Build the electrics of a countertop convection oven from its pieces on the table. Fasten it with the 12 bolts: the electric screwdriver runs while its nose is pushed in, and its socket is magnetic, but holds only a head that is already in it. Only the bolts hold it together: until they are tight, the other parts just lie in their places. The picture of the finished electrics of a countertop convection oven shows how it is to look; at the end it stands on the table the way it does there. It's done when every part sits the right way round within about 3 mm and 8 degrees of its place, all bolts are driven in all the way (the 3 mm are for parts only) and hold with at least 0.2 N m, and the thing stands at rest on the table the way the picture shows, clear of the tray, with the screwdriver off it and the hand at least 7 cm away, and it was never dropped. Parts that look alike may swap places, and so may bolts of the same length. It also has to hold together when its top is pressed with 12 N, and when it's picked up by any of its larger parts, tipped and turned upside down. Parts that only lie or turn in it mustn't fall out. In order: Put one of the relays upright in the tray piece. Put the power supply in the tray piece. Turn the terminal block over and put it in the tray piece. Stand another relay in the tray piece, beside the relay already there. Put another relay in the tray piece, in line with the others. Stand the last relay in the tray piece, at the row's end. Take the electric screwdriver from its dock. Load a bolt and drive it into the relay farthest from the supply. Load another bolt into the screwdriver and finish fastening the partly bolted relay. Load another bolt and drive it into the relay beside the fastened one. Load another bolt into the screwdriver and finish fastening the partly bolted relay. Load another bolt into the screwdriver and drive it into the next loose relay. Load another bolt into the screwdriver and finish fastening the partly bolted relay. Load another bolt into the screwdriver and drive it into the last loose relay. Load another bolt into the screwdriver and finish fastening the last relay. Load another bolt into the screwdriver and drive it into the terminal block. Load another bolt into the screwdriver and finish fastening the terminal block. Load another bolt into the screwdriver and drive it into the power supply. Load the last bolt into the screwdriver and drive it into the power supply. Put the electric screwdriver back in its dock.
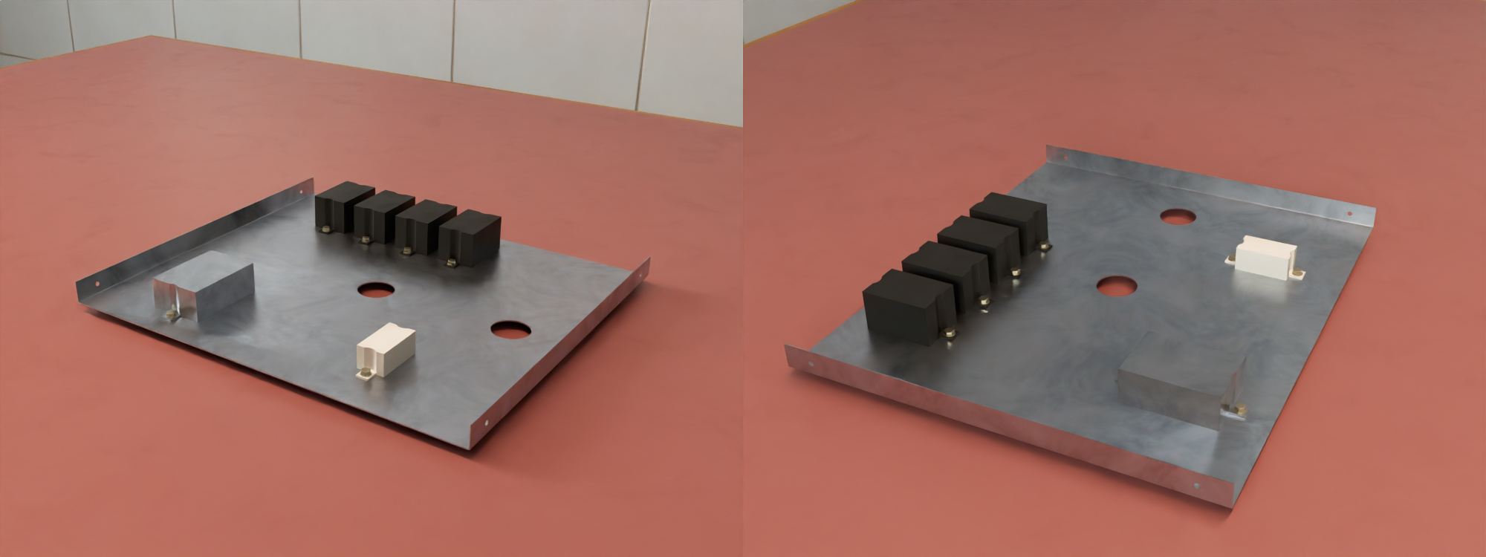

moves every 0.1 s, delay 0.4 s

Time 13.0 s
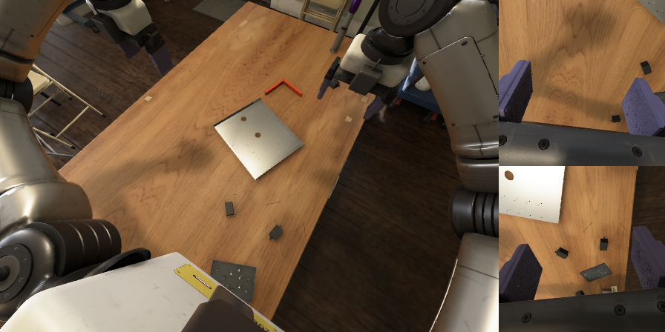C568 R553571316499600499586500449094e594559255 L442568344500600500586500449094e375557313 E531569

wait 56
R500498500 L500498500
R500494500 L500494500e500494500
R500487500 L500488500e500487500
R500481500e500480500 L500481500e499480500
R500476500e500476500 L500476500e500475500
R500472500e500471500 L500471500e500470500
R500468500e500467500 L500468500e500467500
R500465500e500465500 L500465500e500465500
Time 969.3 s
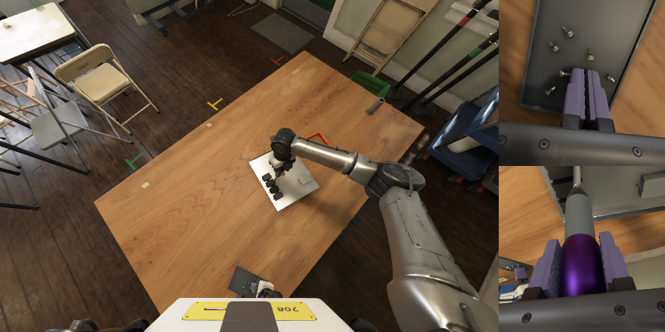C569 R536673310511596476588502547036e598611278 L506719192466593510527500596002e447653167 E500569

hold
hold
hold
hold
hold
R500499500
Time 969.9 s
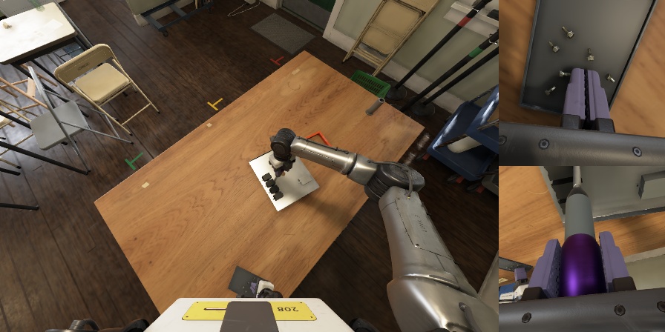C569 R536673310512596476588501547036e598611278 L506719192466593510527500596002e447653167 E500569

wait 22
R499498500
R499498501
hold
hold
hold
hold
hold
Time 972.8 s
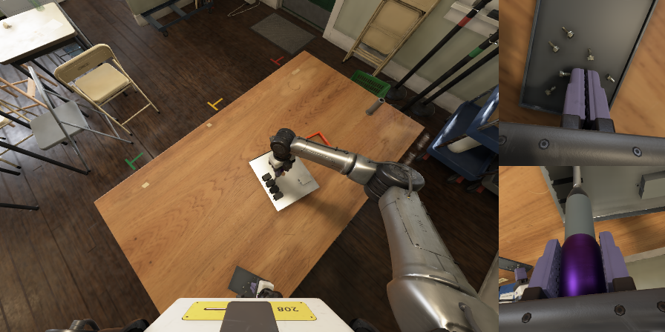C569 R536673310512596476588501547036e597611278 L506719192466593510527500596002e447653167 E500569

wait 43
R500500500
R500502500
R501504500
R500504500
R500504500
hold
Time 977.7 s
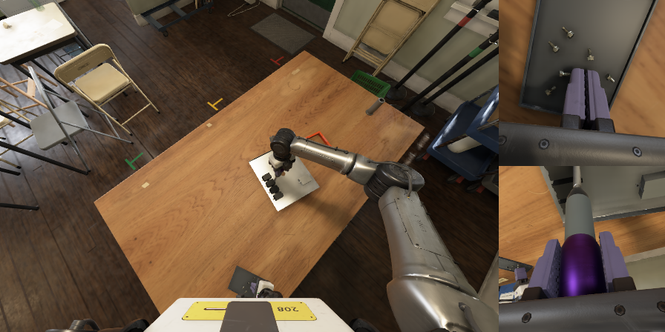C569 R536674310512596476588501547036e597611278 L506719192466593510527500596002e447653167 E500569

R501504500
hold
hold
R500504500
hold
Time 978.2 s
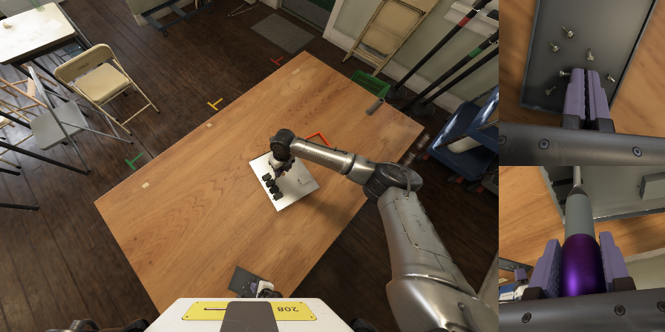C569 R536674310512596475588502547036e597612278 L506719192466593510527500596002e447653167 E500569

hold
R501504499
hold
hold
R500504500
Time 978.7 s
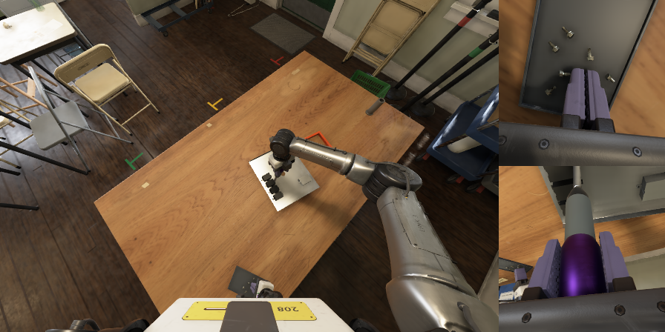C569 R536675310512596475588502547036e597612278 L506719192466593510527500596002e447653167 E500569

R500505500
hold
hold
hold
hold
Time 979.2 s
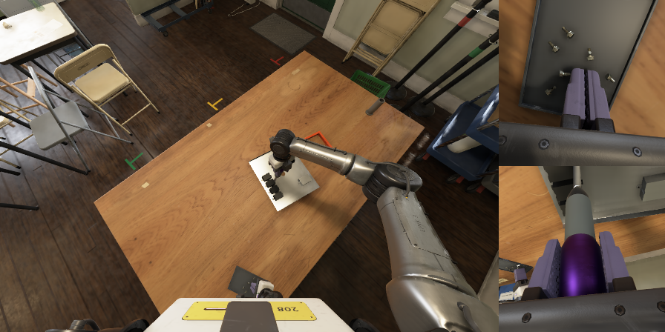C569 R536675310512596475588502547036e597612278 L506719192466593510527500596002e447653167 E500569

R501505499
hold
hold
hold
hold
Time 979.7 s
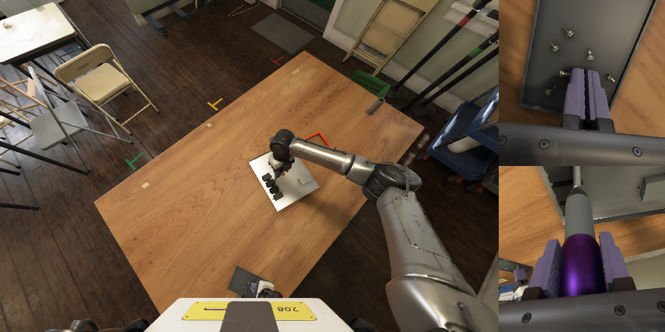C569 R536675310512596475588502547036e597612278 L506719192466593510527500596002e447653167 E500569

hold
hold
hold
R500505500
hold
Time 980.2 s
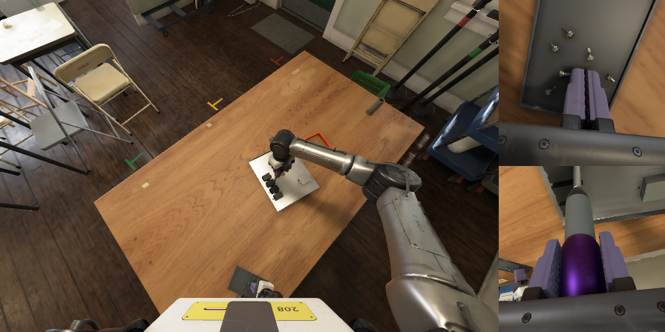C569 R536675310512596475588502547036e597612278 L506719192466593510527500596002e447653167 E500569

hold
hold
hold
hold
hold
